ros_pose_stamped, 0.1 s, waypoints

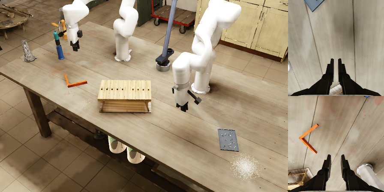R 371 -480 200, 0 0 -100, -92 -39 0, 24. L 436 388 152, -7 16 -98, 99 -13 -9, 10. Camera 1419 793 1126, -63 -42 -65, -56 83 0
right_pose: {position: {x: 0.3706, y: -0.4800, z: 0.2000}, orientation: {x: -0.835, y: 0.551, z: 0.000, w: 0.001}}
right_gripper: {position: 0.0244}
left_pose: {position: {x: 0.4361, y: 0.3878, z: 0.1525}, orientation: {x: -0.751, y: -0.655, z: -0.027, w: 0.086}}
left_gripper: {position: 0.0100}

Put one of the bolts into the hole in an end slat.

right_pose: {position: {x: 0.3704, y: -0.4802, z: 0.2000}, orientation: {x: -0.835, y: 0.551, z: 0.000, w: 0.001}}
left_pose: {position: {x: 0.4292, y: 0.4369, z: 0.1344}, orientation: {x: -0.702, y: -0.695, z: -0.057, w: 0.144}}
left_gripper: {position: 0.0099}
